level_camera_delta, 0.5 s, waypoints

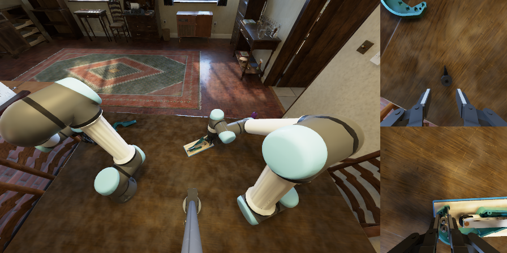R 152 807 496, 0 100 1, -92 0 -39, 14. L -735 790 500, -1 100 0, 50 0 -86, 46. Camera 857, 0 79 61, 100 0 0

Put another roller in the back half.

R500500500500500500515 L500500500
